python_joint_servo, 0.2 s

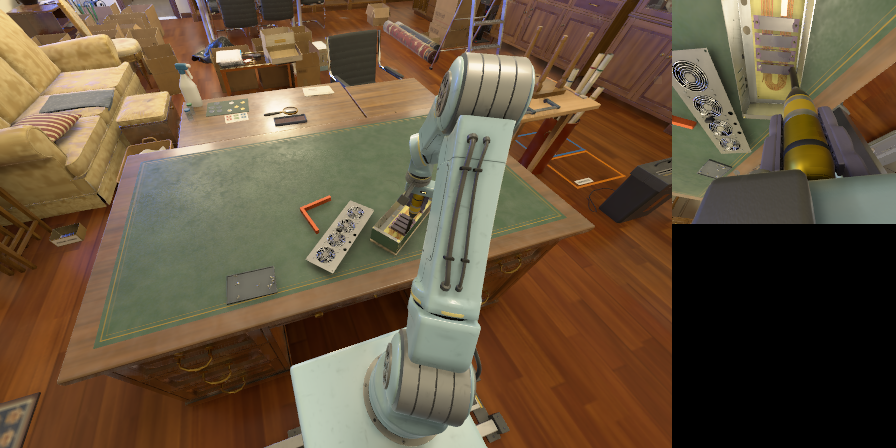R joints 29 37 2 105 -13 44 1, 507 -237 930, 0 0 -100, -63 -78 0, 33. Torso joints 541. Base. Camera 14 161 1524, 62 -20 -76, -30 -95 0
arm.servo_j([0.512, 0.646, 0.034, 1.831, -0.229, 0.763, 0.020])
arm.gripper.move(0.033)
torso.move(0.541)
base.move(0.000, 0.000, 0.000)

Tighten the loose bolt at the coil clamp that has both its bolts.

arm.servo_j([0.510, 0.650, 0.034, 1.826, -0.229, 0.765, 0.021])
arm.gripper.move(0.000)
